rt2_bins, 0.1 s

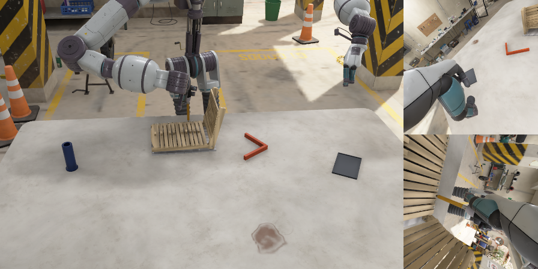R 287 -127 165, -11 89 -45, -95 -23 -21, 0, tips 86 117 97, 31 56 100, 7 49 86. L 603 418 234, 0 0 -100, -71 70 0, 16, tips 24 -33 133, 26 -84 135, 9 -55 93. Base. Camera 1711 -815 966, -75 37 -54, 44 90 0

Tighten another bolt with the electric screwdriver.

0 128 128 128 128 128 128 255 128 128 128 128 128 128 128 128 128 128 128 128 128 128 128 221 128 128 128 128 128 128 128 128 128 128 128 128
